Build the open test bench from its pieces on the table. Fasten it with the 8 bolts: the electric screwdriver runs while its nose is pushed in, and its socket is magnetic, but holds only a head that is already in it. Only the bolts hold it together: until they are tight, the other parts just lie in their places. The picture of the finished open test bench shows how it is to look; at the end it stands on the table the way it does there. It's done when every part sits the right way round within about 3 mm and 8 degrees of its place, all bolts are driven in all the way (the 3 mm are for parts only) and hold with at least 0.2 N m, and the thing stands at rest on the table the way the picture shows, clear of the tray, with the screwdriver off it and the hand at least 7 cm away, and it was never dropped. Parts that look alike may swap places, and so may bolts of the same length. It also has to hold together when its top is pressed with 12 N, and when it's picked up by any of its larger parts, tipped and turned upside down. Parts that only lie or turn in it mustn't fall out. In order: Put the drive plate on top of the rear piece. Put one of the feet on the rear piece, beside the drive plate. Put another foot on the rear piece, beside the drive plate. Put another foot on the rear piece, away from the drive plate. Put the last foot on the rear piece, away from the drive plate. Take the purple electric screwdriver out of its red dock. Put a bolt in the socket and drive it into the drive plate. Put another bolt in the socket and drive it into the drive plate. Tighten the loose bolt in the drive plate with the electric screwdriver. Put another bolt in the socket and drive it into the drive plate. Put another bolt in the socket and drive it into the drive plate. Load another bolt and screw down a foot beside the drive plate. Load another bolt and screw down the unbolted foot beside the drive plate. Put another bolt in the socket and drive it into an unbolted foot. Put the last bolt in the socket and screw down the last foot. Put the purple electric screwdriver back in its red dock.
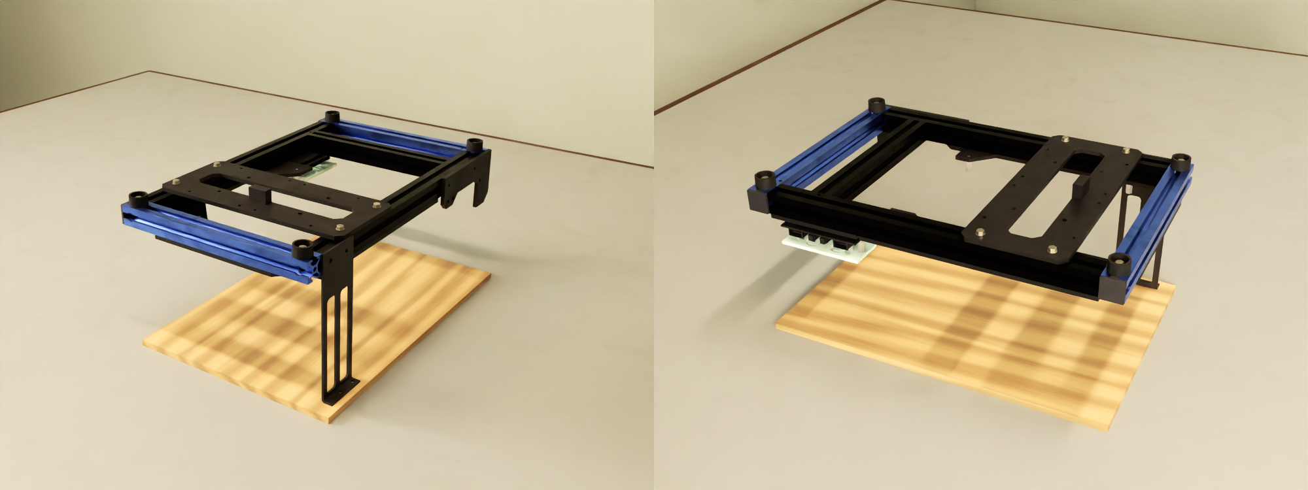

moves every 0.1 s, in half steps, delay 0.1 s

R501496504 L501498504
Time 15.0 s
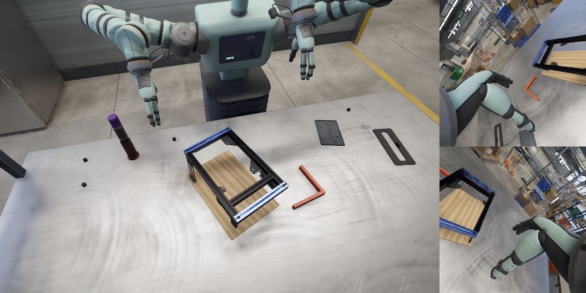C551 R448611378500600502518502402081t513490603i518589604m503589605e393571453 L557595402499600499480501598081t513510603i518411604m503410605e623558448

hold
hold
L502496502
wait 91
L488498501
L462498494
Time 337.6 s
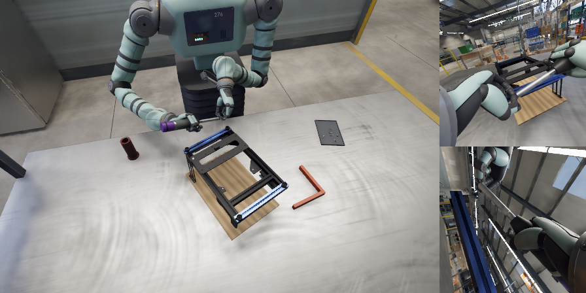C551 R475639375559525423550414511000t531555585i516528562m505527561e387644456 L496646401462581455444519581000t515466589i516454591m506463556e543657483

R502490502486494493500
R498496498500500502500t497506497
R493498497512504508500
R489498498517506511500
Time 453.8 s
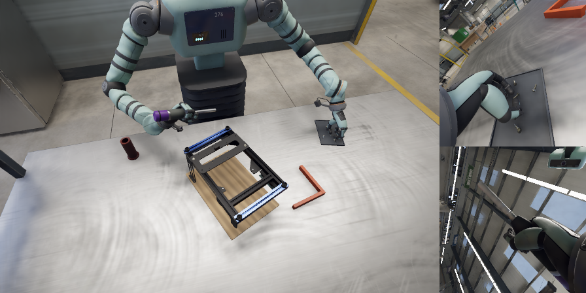C551 R474623374566492425534414539000t531555586i516528562m504527561e385639447 L617686412486599491452501588005t515473590i515448592m506463562e600635508

Lt500497499i500504499m500500499
L496502501t501495498i501505498m500500497
Lt501495498i501505498
Rt498504498 L498502502t501496498i501504498m500500497
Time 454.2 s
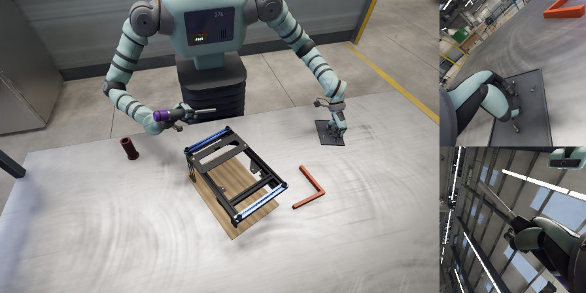C551 R474623374566492425534414539000t531555585i516528562m504527561e385639447 L617686412486599491452501588000t515469589i516452590m506463560e599635507

Rm501512485 L498500502t500497499m500500497
Li500502500
Lt500498500m500500497
Lt500497500i500503500
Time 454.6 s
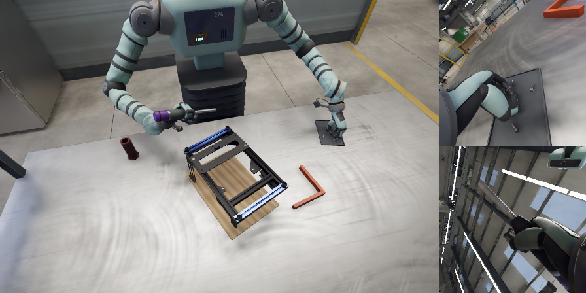C551 R474623374566492425534414539000t531555585i516528562m505527561e385639447 L617686412486599491452501588000t515467588i516455589m506463557e599635508

Lm500500498
Lm500499498
Rm500512485 Lt500496499i500504499
hold
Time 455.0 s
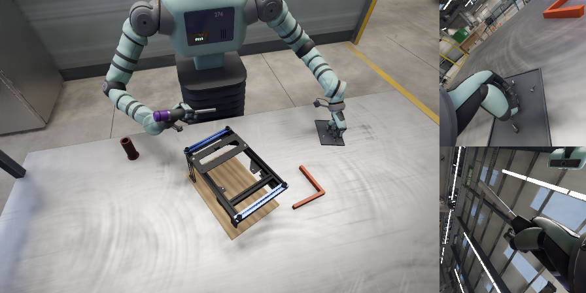C551 R474623374566492425534414539000t531555585i516528562m505527561e385639447 L617686412486599491452501588000t515467589i516455590m506463554e599635507

Rt497503498
Rm499512485 Li501504498m500500499
hold
hold
hold
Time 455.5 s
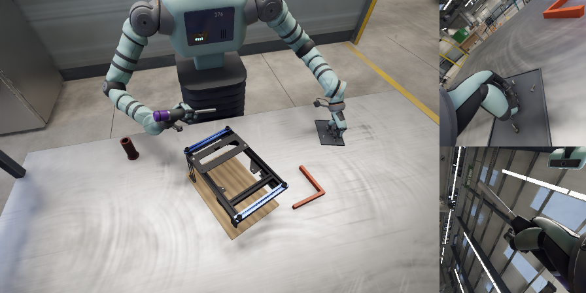C551 R474623374566492425534414539000t531555585i516528562m504527561e385639447 L617686412487599491452501588000t515466589i516455590m506462553e599635507

L498500502
Rt498504499 L498490502t500497499i500503499
Ri502509484 L498478502t500498499i500502499
L500480502t500499500i500501500m500500501
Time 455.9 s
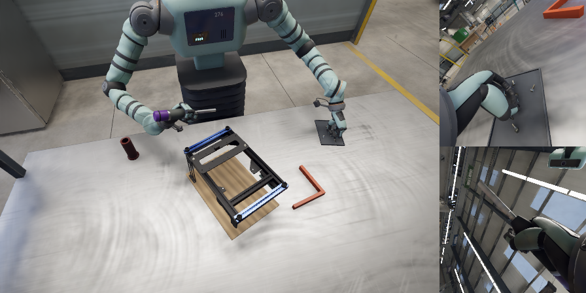C551 R474623374566492425534414539000t531555585i516528562m504527561e385639447 L617686412486599491452501588000t515466589i516455591m506462552e599635508

Lm500500502
L498494500m500500503
Rm500512485 L498496500i500502499
Rt498505497
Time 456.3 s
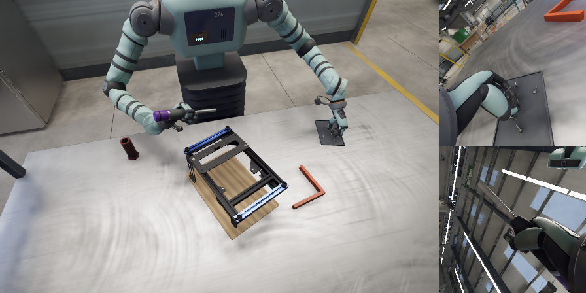C551 R474623374566492425534414539000t531554586i516528562m504527561e385639447 L617683412486599491452501588000t515466589i516455591m506462554e600634508

hold
hold
Rm501512486 L496494501
L493486495497500503500m500501501
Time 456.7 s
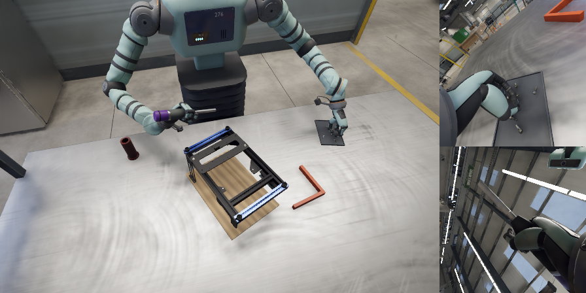C551 R474623374566492425534414539000t531555586i516528562m504527561e385639447 L617683412486599491452501588000t515466589i516455591m506462555e600634508

R498496500 L485476489491500506500
L469470482488498509500
R496496501t497505497 L455468475486496511500
L449466473486498509500
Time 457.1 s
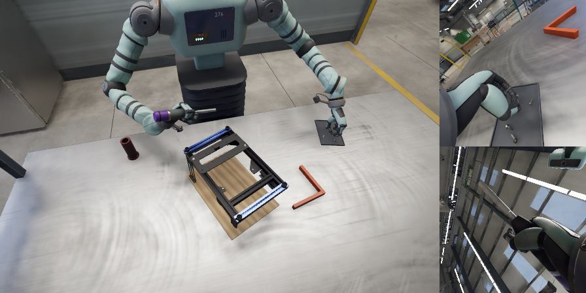C551 R474623374566492425534414539000t531555586i516528562m505527561e385639447 L613680409482597486451504587000t515466589i516455591m506463556e599635508

R496496501m500512485 L444466471488498509500
R496496501 L440468470488498509500
R496496501t498505497m499512485 L438468471490498508500
R496494501 L441470472491500506500
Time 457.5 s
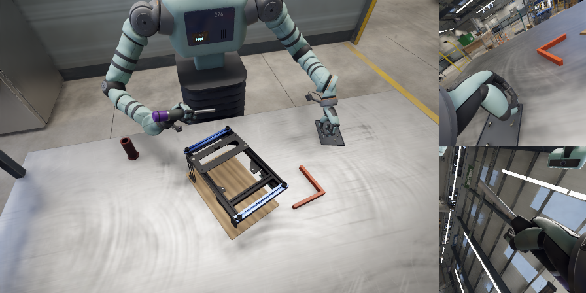C551 R474623374566492425534414539000t531555586i516528562m505527561e385638447 L599672401475594475449509585000t515466589i516455591m506463556e596639505

R496494499 L439472475491500506500
R496494499 L436472478490500508500
R496494501 L436474481491498506500
R496494501 L435476484493498506500
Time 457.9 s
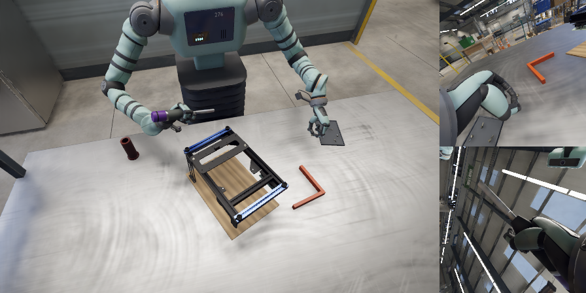C551 R473622373566492425534414539000t531555586i516528562m504527561e384638446 L585666395471590469448512584000t515466589i516455591m506463556e590643501

R496496501t497505496 L433476484491500506500
R496496501 L432476489491500506500
R497494503 L433476493493498506500
Ri501509484 L431478495493500504500
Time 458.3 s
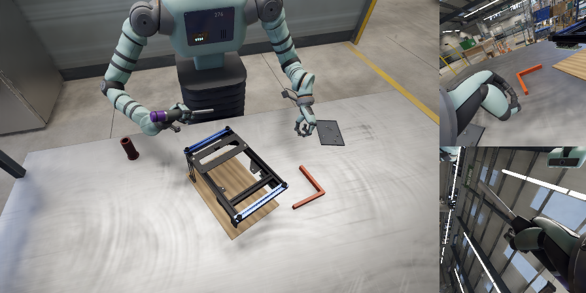C551 R472622373566492425534414539000t531555585i516528562m504527561e384638446 L570662392467587464446515583000t515466589i516455591m506463556e583649497

R501496504t498504498 L430480499493500504500
R501496506 L430482506493500506500t501498500
R501496506m501512485 L428482508493500506500
R503496505 L431482511493498506500
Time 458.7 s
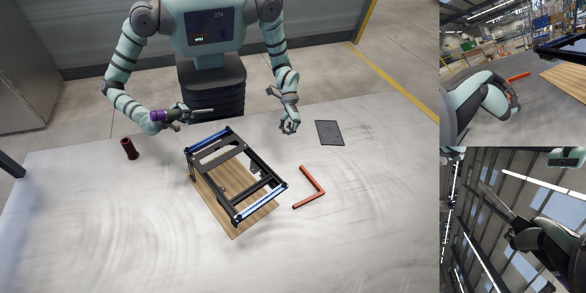C551 R472622374566492425534414539000t530555585i516528562m504527561e384638447 L554658392465584459445517582000t515466590i516455591m506463556e573653495

R506498507t498503498i502509484 L431482513493498506500
R506498509502498500500 L432482515495500503500
R506498509 L432484517496500501500e473506500
R506498509500500502500 L431486522e497500495
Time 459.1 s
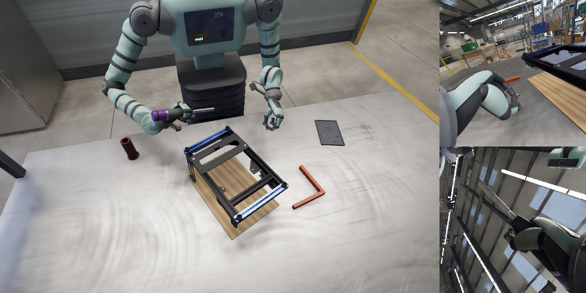C551 R473622375566492425533414538000t530555585i516528562m505527561e384638447 L539654394463581455444519581000t516466590i516455591m506463556e561657496

R506500509 L431486524498500502500e496500493
R506500509m500512485 L431486524e489502488
R506500509t498503499 L431486524e492502481
R506500507 L433486521e494500475
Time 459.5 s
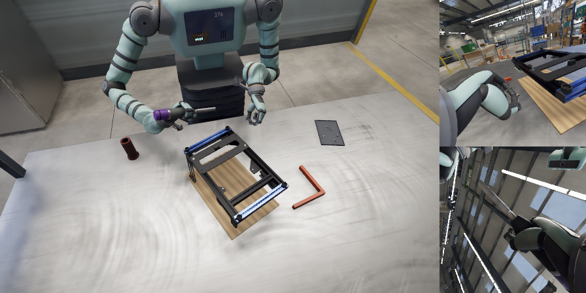C551 R474623376566492425534414538000t530555585i516528562m505527561e384639448 L523652399463580454443519580000t516466590i516455591m506463556e558657494

R506500507 L432486517e493498467
R506500507m499512485 L429488514e487496460
R503500505 L433488511e479498460
R503500505 L440488507
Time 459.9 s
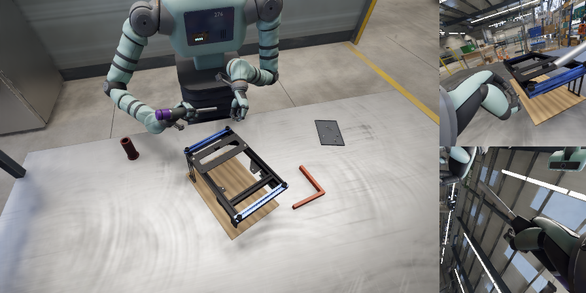C551 R475624377566492425533414538000t531555585i516528562m505527561e385640448 L509649402463580454443520580000t516466590i516455591m506463556e556657487

L449488503
R503498505 L461488499
R503498505 L474490495500502500500e480496482
Rt498504498m500512485 L487492495
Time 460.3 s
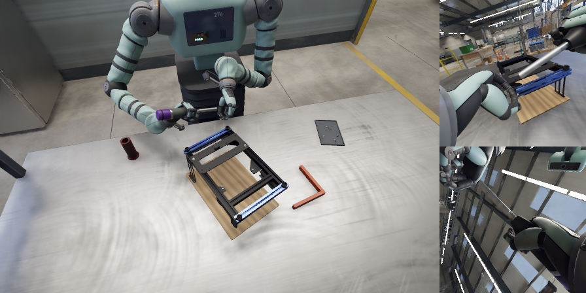C551 R475625378566492425533414538000t531555585i516528562m504527561e385640449 L498647402463581454443519580000t516466590i516455591m506463556e547657483

R505496503 L493494497t500498499
R503496503
hold
Rm501512485
hold
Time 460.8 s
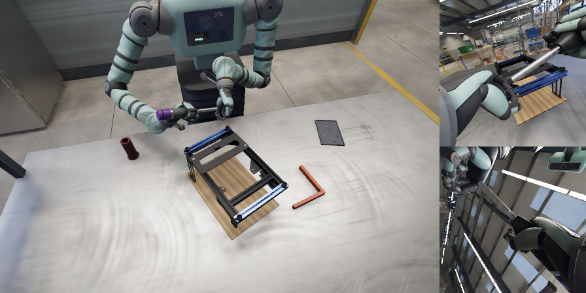C551 R476625378566492425533414538000t531555586i516528562m504527561e386640449 L495647401462581455444519581000t516466590i516455591m506463556e545656481

Ri502509484
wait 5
Rm500512485
hold
hold
Rm499512485
Rt498505498
hold
Lt499498499
hold
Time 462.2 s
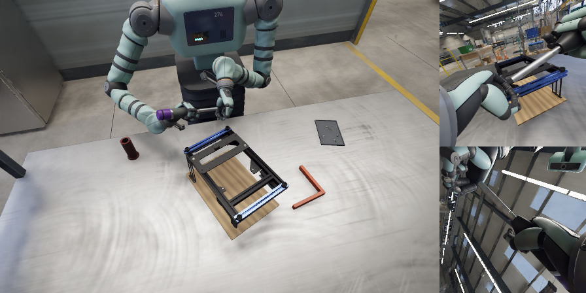C551 R476625378566492425533414538000t531555586i516528562m504527561e385640449 L495647401462581455444519581000t516466590i516455591m506463556e546657481

Rt497505497
hold
Rm500512485
Rt498505496
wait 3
Rm501512485
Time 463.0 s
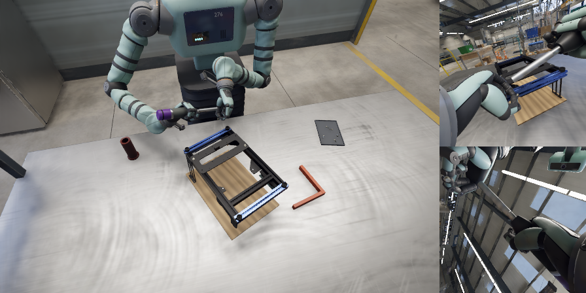C551 R476625378566492425533414538000t531555585i516528562m504527561e385640449 L495647401462581455444519581000t515466590i516455591m506463556e546657481

hold
Rt498504498
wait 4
Rm500512485
hold
R502498502500498500500
R500504500490496494500m499512485 Lt501499499
R497512497481492490500
R499516494477490489500t497503498
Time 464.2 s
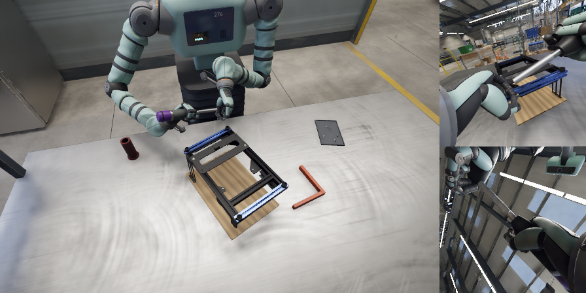C551 R475626377567486427530415544000t531555585i516528562m504527561e386640448 L495647401462581455444519581000t515466590i516455591m506463556e546656481

R499518494477490487500
R499518494477492487500 Lt500498499
R501514496477492489500
R502506498486494493500t498504499
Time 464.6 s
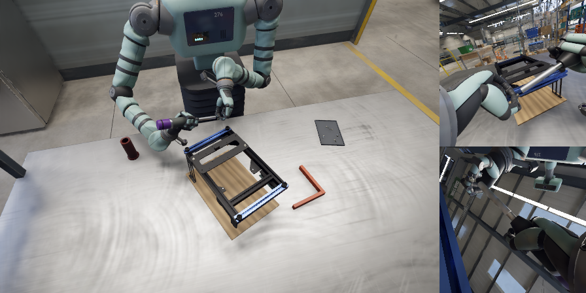C551 R475630376570467437518422560000t530555585i516528562m504527561e393642442 L495647401462581455444519581000t515466590i516455591m506463556e546657481

hold
hold
Rm501512486
R500496502500500502500
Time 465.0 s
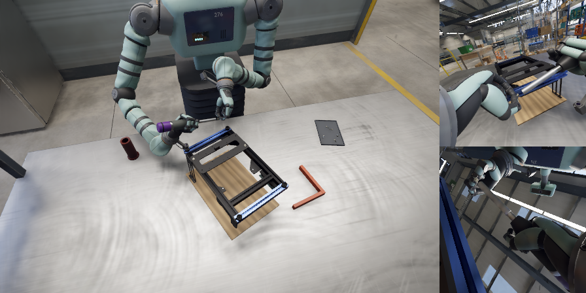C551 R475631375570462439514424564000t531554586i516528562m504527561e396642440 L495647401462581455444519581000t515466590i516455591m506463556e546657481

Rt498505497
hold
R503496503
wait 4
Rt497505497
hold
Rm500512485
hold
Rt498505496
hold
hold
R502496502
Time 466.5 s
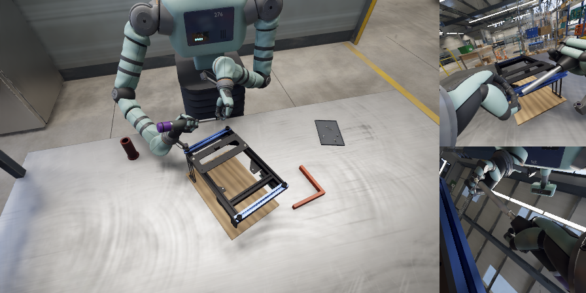C551 R475631375570463439515424564000t531555585i516528562m505527561e396642440 L495647401462581455444519581000t515466590i516455591m506463556e546657481

R507498503t498504498
R511500504m499512486
R509500504
R507498505
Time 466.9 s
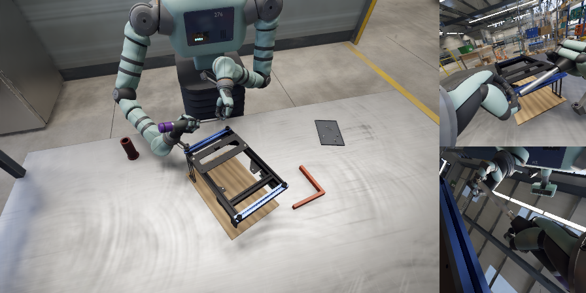C551 R476631375570462439515424564000t531555585i516528562m504527561e397643440 L495647401462581455444519581000t515466590i516455591m506463556e546657481

R505496505
R505496505
hold
Rm501512486
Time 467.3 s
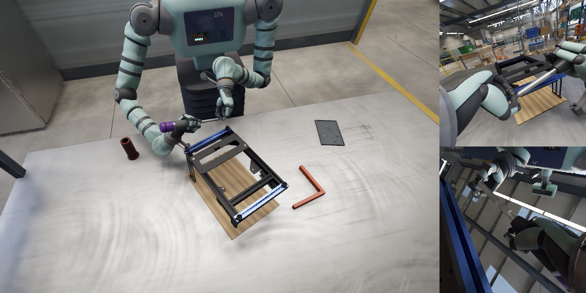C551 R477631376570463439515424564000t531555585i516528562m504527561e397643440 L495647401462581455444519581000t515466590i516455591m506463556e546657481

hold
R503496503498500500500t498503498
R501494506491498496500
R501492506484494491500
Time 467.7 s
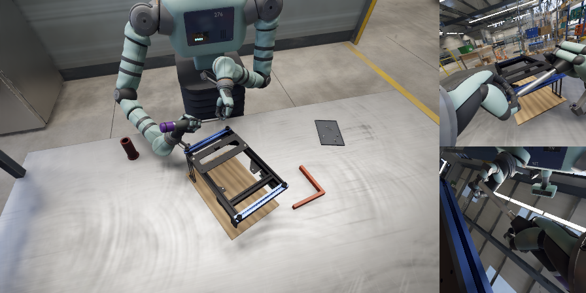C551 R477631376570461440514425565000t531555585i516528562m505527561e398643440 L495647401462581455444519581000t515466590i516455591m506463556e546657481

R503490505481492490500
R503492505487496495500
R504496501505502505500
R503502497521508514500 L500496502
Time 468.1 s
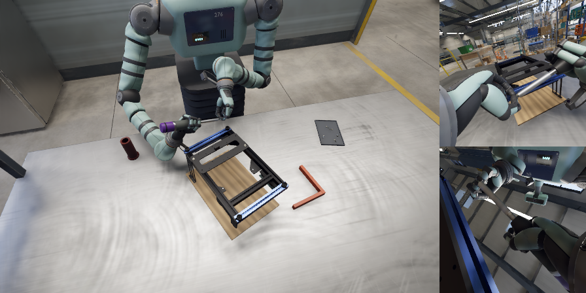C551 R477630377570452447508431572000t531555585i516528562m505527561e402643437 L496647401462581455444519581000t515466590i516455591m506463556e546657481

R502504498528510516500m500512485
R500506498526510517500t497503499
R500504500524510515500
R500502500517508511500
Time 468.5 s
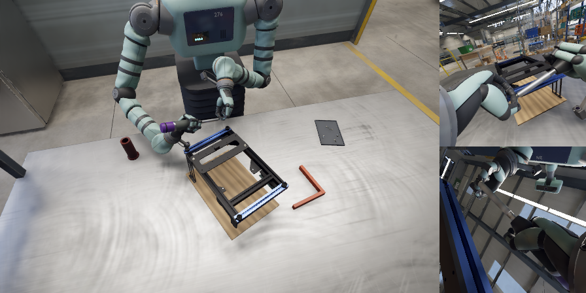C551 R477633376570471435520421557000t531555585i516528562m505527561e396643442 L495647401462581455444519581000t515466590i516455591m506463556e546656481

R503498503505502503500t498504498
R503494505493498497500
R503492505486494493500
R503490505481494490500
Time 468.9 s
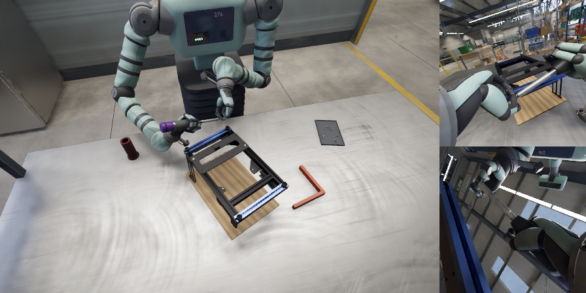C551 R477633376570472434521420556000t531555585i516528562m505527561e394643443 L495647401462581455444519581000t514466590i516455591m506463556e546656481

R504490507479494488500m499512486
R504488507479492488500
R504488507479492490500
R503490505484494493500
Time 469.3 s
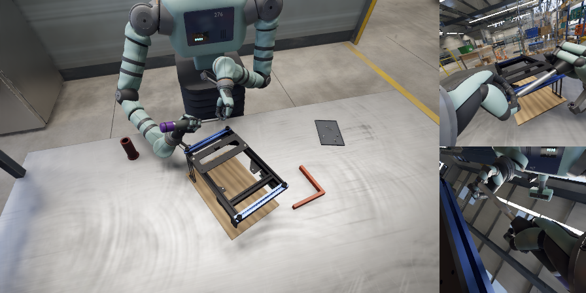C551 R477631377570456444510428569000t531555585i516528562m504527561e399644439 L495647401462581455444519581000t514466590i516455591m506463556e546657481

R500494500498500498500
R497496497512504506500
R492498494517506511500
R490498494515506511500m501512486
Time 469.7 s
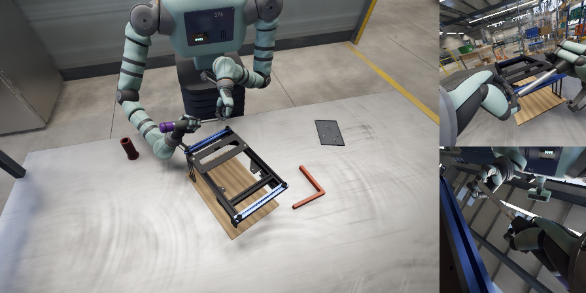C551 R477631376570457443511428568000t531555585i516528562m504527561e400643438 L495647401462581455444519581000t515466590i516455591m506463556e545656481

R493496495510504506500
R494490499
R494484508
R491478516
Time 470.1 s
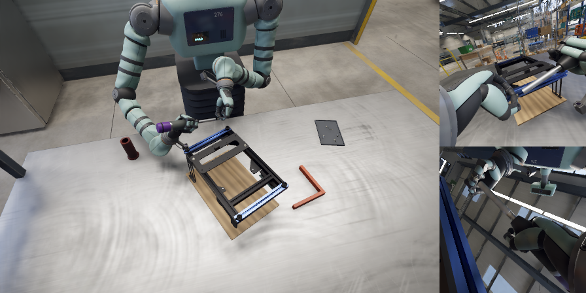C551 R475631375570462439515424564000t531555585i516528562m505527561e396643440 L495647401462581455444519581000t515466590i516455591m506463556e545656481

R491472525
R494470526
R495474522
R498480517t498505498
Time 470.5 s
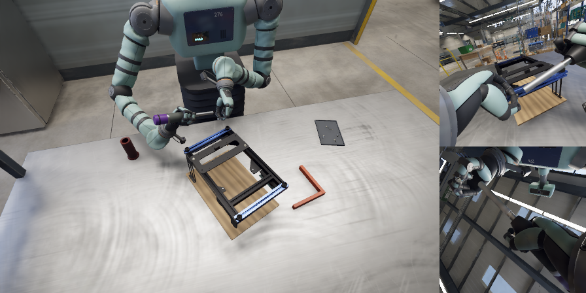C551 R472625380570463439515424564000t531555585i516528562m505527561e392642443 L495647401462581455444519581000t515466590i516455591m506463556e545656481

hold
hold
Lt501498499
Rt498505497m499512485
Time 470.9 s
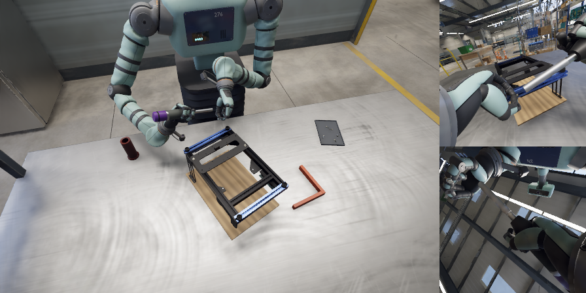C551 R472624381570462439515424564000t531555586i516528562m505527561e390642445 L495647401462581455444519581000t515466590i516455591m506463556e545656481

hold
hold
hold
hold
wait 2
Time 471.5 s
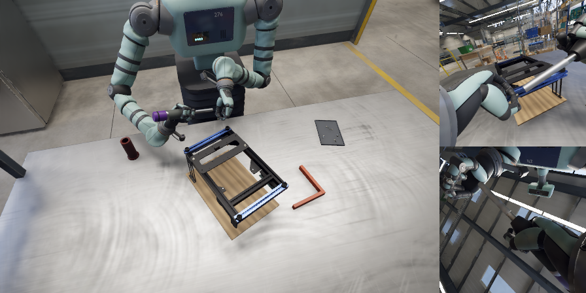C551 R472624381570462439514424564000t530555585i516528562m504527561e390642445 L495647401462581455444519581000t515466590i516455591m506463556e545656481

Rm500512485
Rt497505496
hold
hold
Rm501512486
Rt498504498
hold
hold
hold
hold
hold
Rt498503498m500512485
hold
hold
hold
Rm499512485
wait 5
Rt498503499
hold
Rm500512486
hold
hold
Rm501512486
hold
hold
hold
Rt497504498
R504500499501500504500 L503496503502500502500
R508510490505502505500 L503496503507502505500
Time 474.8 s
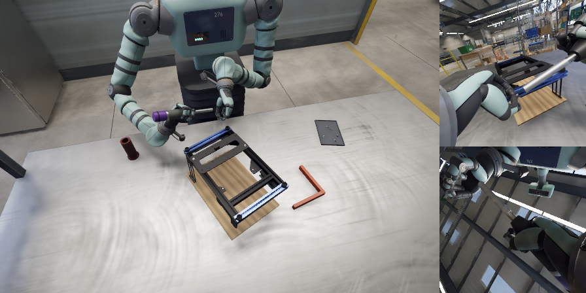C551 R472624381570462439515424564000t531555586i516528562m505527561e390642445 L495647401462581455444519581000t515466590i516455591m506463556e545656481

R511518485507502505500m500512485 L500498502510504506500
R511520483507502505500 L502498502510504506500e496498491
R511520483507504505500 L502498502512504506500e501498485
R511518485507504505500 L502496502512504508500
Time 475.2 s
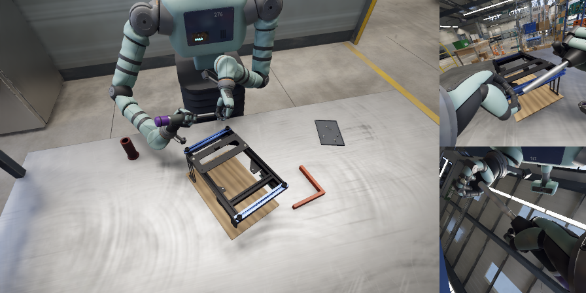C551 R474628378570466437517422561000t531555586i516528562m505527561e392642443 L495647401458582461445512583000t515466590i516455591m506463556e544656481

R508514490505502505500m499512485 L502496502508504506500e500496492
R503504497t498504497
hold
hold
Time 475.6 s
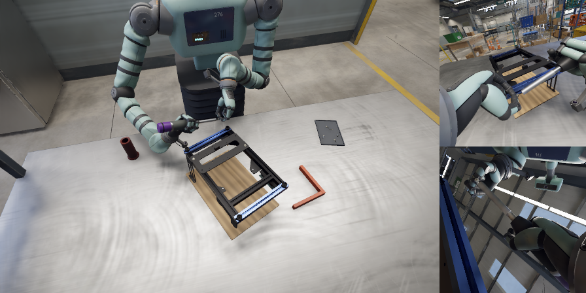C551 R475632375570470435520421558000t531555586i516528562m504527561e394643442 L495647401454582467447505585000t515466590i516455591m506463556e544656479

Rt498504498
hold
hold
hold
hold
Rm500512486
hold
hold
Rm501512485
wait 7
Rm499512485
R505496503
R508498506
